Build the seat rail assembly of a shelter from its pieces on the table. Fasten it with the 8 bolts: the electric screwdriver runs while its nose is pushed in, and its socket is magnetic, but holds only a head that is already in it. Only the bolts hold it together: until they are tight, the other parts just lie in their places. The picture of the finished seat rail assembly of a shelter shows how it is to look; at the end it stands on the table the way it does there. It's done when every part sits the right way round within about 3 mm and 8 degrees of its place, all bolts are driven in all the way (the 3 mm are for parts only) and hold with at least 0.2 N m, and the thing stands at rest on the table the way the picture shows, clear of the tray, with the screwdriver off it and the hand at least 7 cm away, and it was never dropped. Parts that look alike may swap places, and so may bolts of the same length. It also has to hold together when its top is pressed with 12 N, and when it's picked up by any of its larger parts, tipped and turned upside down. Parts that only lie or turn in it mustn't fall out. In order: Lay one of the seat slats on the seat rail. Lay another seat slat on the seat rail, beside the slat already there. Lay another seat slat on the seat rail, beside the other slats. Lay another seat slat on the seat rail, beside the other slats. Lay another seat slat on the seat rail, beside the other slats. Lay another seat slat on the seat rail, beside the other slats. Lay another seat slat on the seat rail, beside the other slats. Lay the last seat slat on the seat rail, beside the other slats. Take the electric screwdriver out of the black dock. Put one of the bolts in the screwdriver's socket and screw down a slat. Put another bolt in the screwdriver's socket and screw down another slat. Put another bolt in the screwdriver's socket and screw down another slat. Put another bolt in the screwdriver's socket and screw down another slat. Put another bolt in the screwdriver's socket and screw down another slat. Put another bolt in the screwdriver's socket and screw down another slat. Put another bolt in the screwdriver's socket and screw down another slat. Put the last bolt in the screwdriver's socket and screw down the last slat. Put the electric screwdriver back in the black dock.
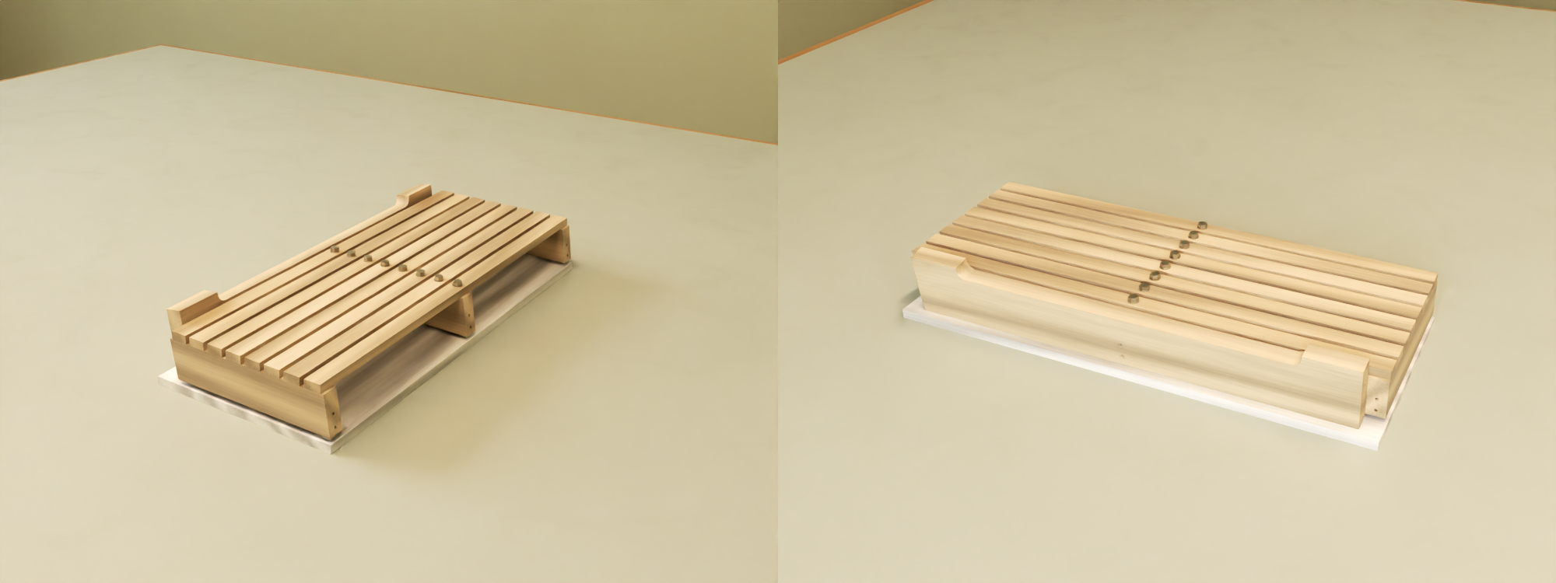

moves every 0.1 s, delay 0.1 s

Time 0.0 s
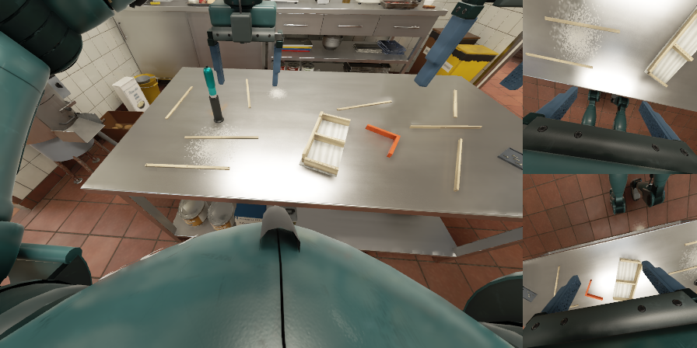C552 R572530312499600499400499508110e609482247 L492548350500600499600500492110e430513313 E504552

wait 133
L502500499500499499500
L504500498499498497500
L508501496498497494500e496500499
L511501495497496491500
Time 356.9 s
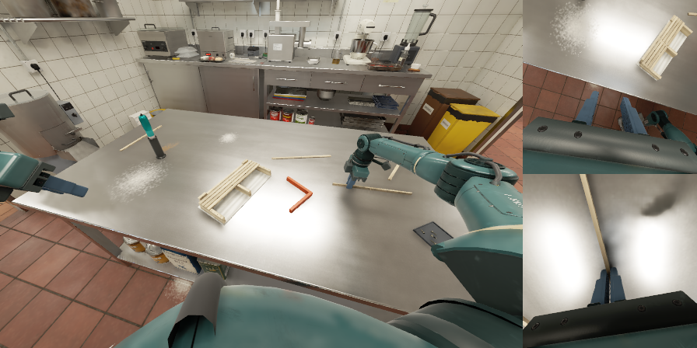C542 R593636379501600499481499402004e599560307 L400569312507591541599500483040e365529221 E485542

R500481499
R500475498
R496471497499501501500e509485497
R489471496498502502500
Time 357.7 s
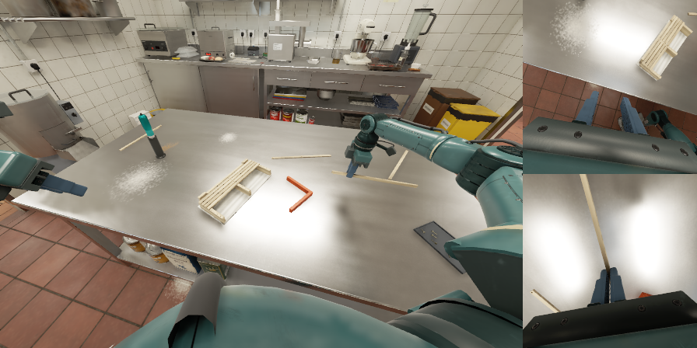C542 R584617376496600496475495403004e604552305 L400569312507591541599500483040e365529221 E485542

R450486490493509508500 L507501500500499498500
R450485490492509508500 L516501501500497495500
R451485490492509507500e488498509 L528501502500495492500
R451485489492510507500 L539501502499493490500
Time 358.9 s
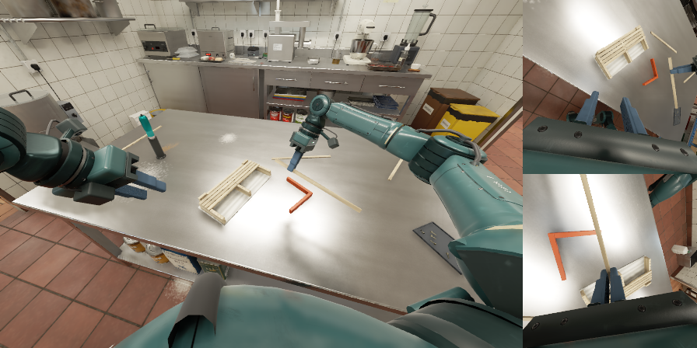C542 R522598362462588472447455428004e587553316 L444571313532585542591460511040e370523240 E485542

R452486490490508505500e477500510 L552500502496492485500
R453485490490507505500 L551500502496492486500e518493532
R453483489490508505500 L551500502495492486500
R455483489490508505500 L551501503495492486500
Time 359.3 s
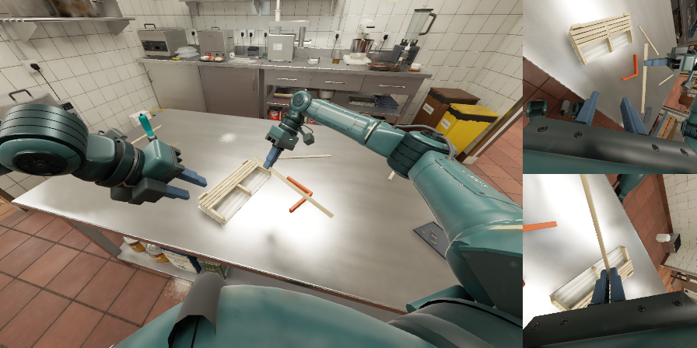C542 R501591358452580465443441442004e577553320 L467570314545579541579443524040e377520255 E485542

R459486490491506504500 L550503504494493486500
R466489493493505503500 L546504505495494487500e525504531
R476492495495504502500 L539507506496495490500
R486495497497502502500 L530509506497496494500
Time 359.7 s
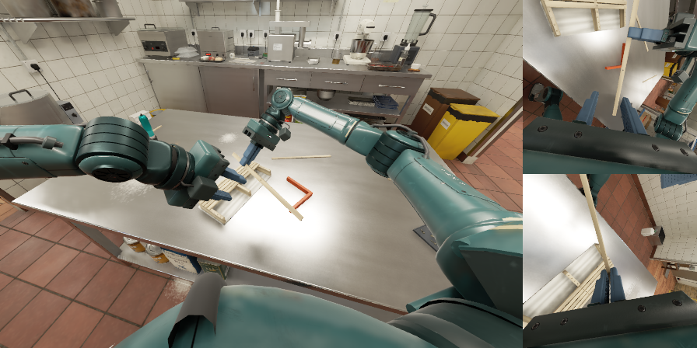C542 R484586354444572460442431456004e568554323 L488572315555573540563432537040e387520269 E485542

R494498499 L519508505499498496500
L509506504
L503503502
hold
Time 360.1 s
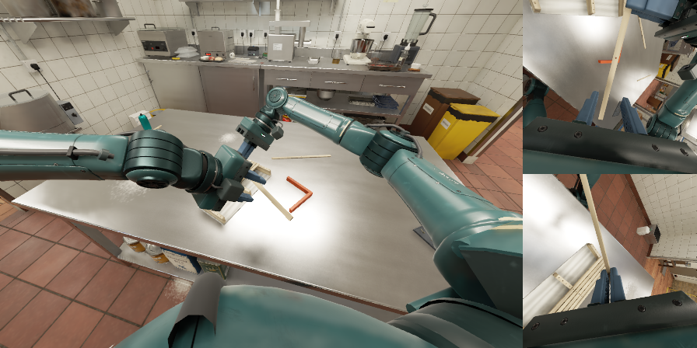C542 R480584353442570459443429459004e566554323 L497575317559570540557429541040e393523276 E485542

hold
R500500500
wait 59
L500500500500500500484
L499501503
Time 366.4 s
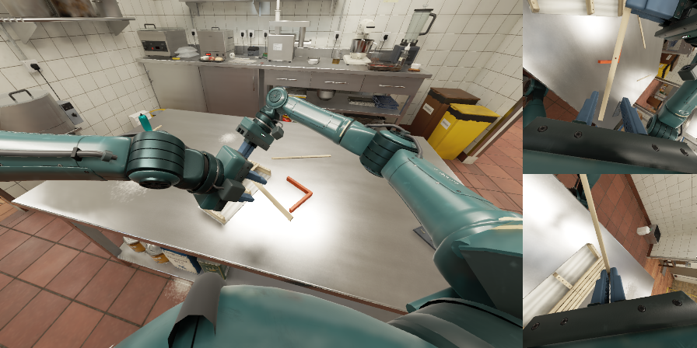C542 R480584353442570459443429459004e566554323 L497575317559570540558429540040e393523276 E485542

L497503507
L493505514
L491506520
L490507525e500502501
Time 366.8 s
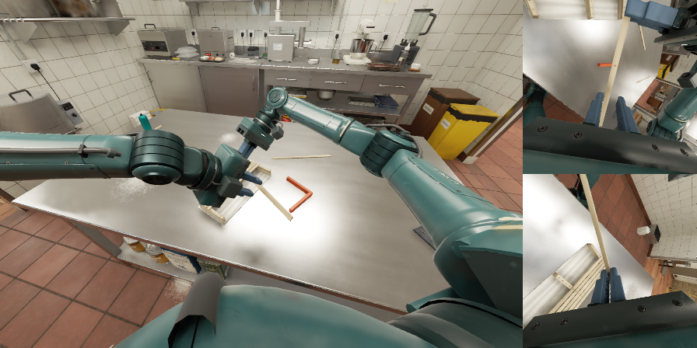C542 R480584353442570459443429459004e566554323 L495576322559570540558429540024e393524276 E485542

L489508527
L489508527
L490509526500500501500
L494508522
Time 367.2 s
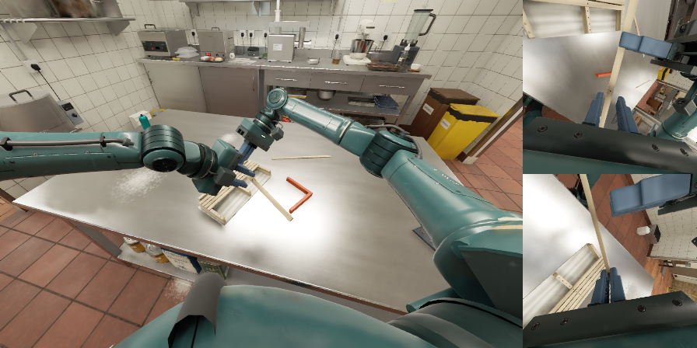C542 R480585353442570459443429459004e566554323 L491581333559570540558429540024e393527277 E485542

L498509516
L501507510
L503506505
L503504502
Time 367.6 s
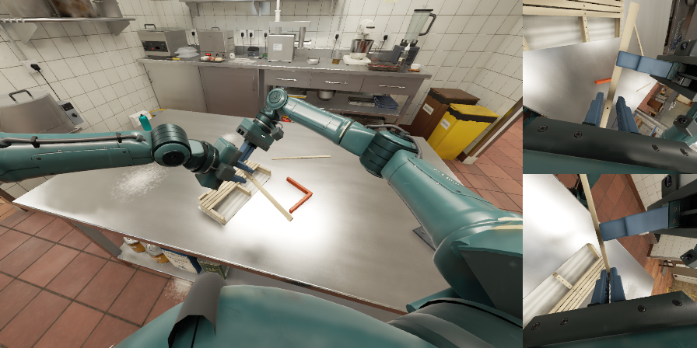C542 R480585353442570459443429459004e566554323 L490584339558571540558429540024e395530279 E485542

L502503502
hold
hold
L500499500500500500476
hold
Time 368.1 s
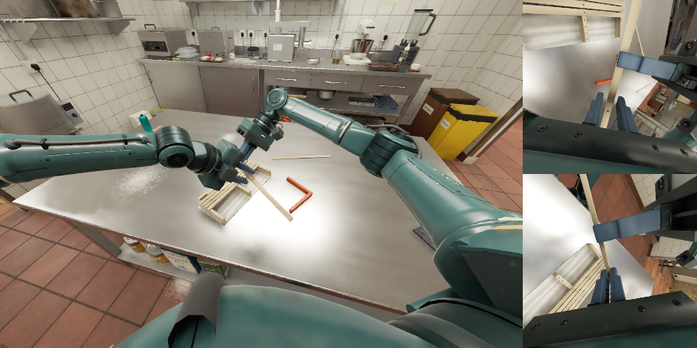C542 R480585353442570459443429459004e566554323 L491585340558571540558430541024e396531280 E485542

hold
L500500500
hold
hold
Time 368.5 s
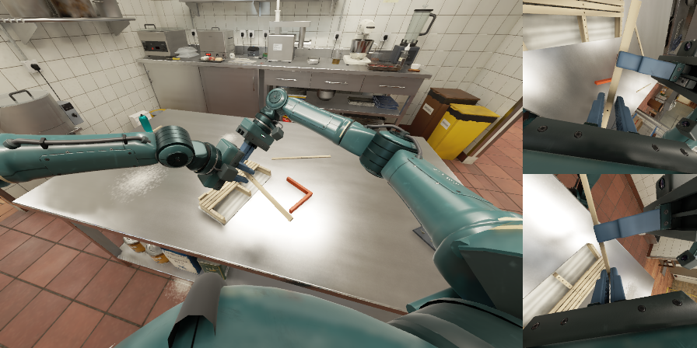C542 R480585353442570459443429459004e566554323 L491585340558571540558430541015e396531280 E485542

hold
hold
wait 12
R500500500499500500526
hold
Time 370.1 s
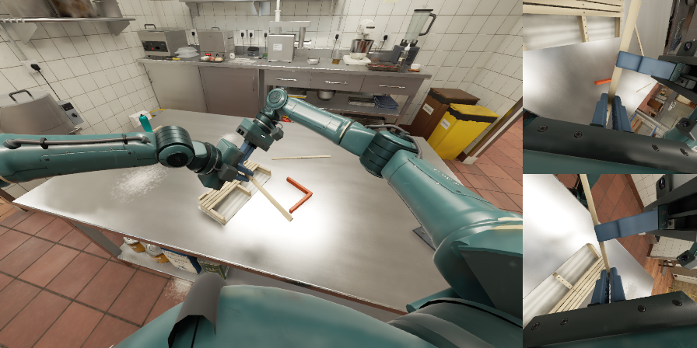C542 R480585353442570459443429459004e566554323 L491585340558571540558429540010e396531280 E485542

hold
hold
hold
hold
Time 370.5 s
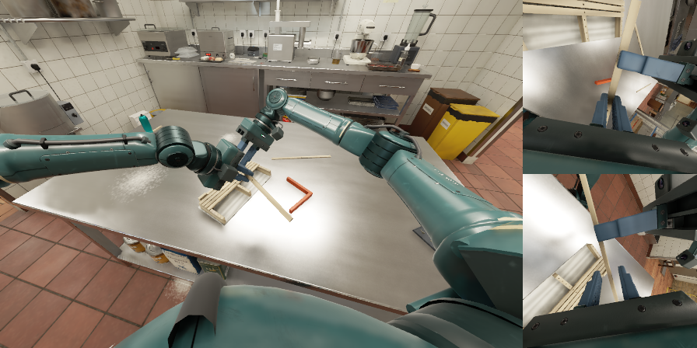C542 R480585353442570458443429460030e565554323 L491585339558571540558430541010e396531280 E485542

R500499500
R502497502
R505494504
R510490506501500500500
R515486507502501499510
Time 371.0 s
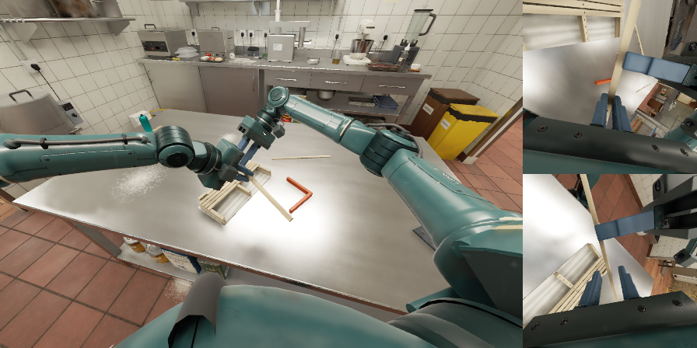C542 R482583354442570458443429460030e565554323 L491585339558571540558430541010e396531280 E485542

R522484507504501498500
R528485505508501497500 L499500500
R537489500513502496500e539488491 L496502501501501503500
R544492496516503494500 L490504503501503507500
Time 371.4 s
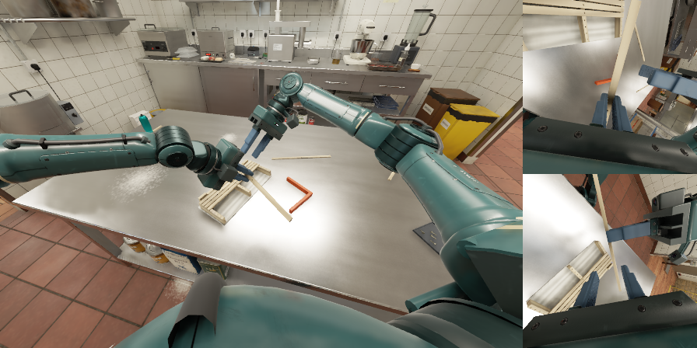C542 R492577356444575466440435454040e572550322 L491585340558571540559430540010e396531280 E485542

R548494494518503493500 L480508508501506514500
R548495494520502492500 L470513512501508519500
R549494494520502491500 L461516514500511524500
R549493493519502491500 L456517515500513528500e511488505
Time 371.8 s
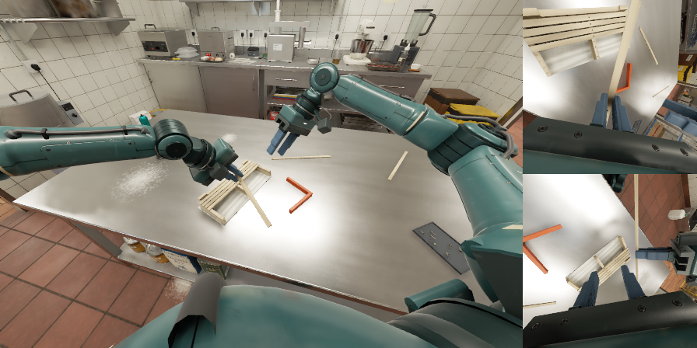C542 R512574354452587491432456442040e593546314 L481589343545582536576444533010e396529280 E485542

R549493493519502490500e539489468 L454516516498515529500
R549493492519502490500 L453516517497515529500e516493509
R544492492517502490500e531491467 L453516516495516528500
R538494493514502491500 L453518515493516527500e519504511
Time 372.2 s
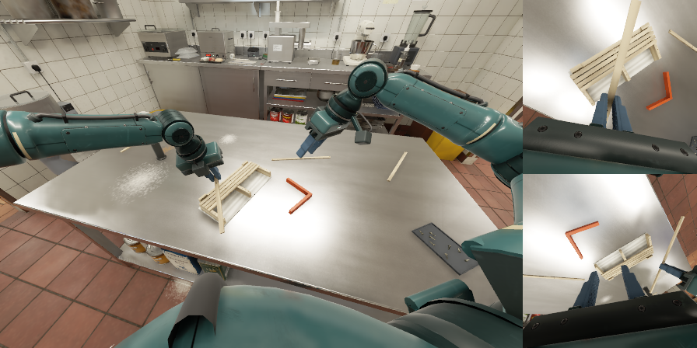C542 R533572351465592518425484436040e610542301 L461597350514595527597481514010e401525283 E485542

R527493497510501494500e517493479 L454514516492517526500
R518498498506501496500 L456515514490517525500
R508498500503500498500 L460509514490515523500
L465509511491512519500
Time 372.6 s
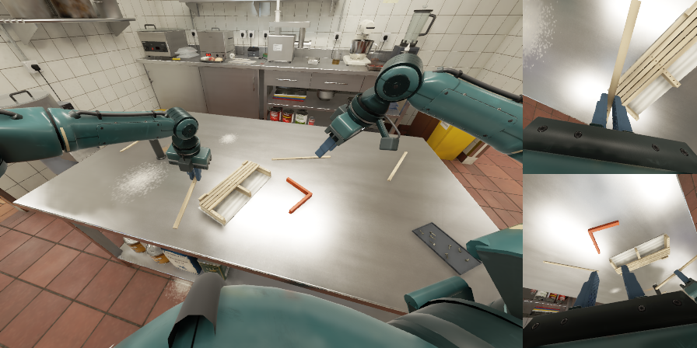C542 R543570349473591532423499436040e618541291 L442603357483598514598518490010e410527288 E485542

L475507508493509514500
L484505505495506509500
L493503502
hold
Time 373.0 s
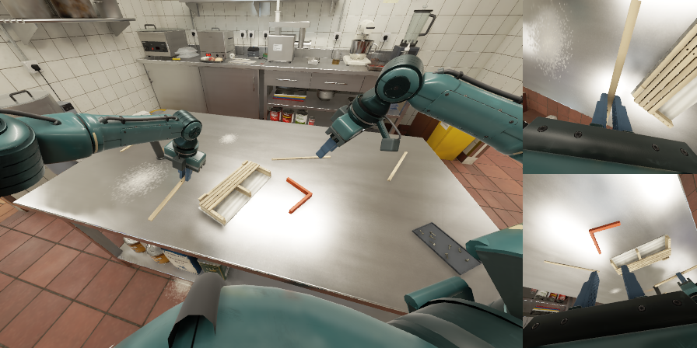C542 R543570349473591531424500436040e618541290 L432605360467594508591534476010e417531291 E485542

hold
hold
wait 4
L500500501500500501500
B500500495
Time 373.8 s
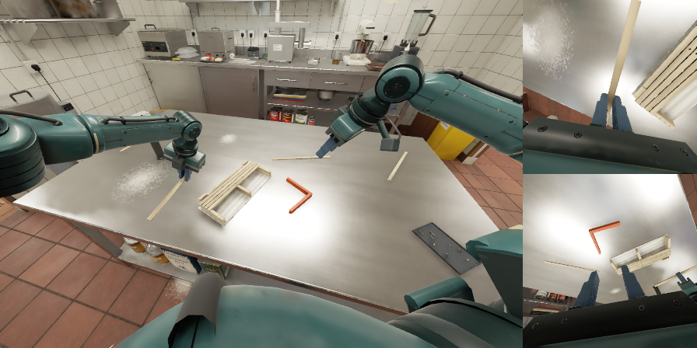C542 R543570349473591531424499436040e618541290 L432605360467594508591534476010e417531291 E485542

L500500500 B500500482
B500500465
B500500449
B500500438
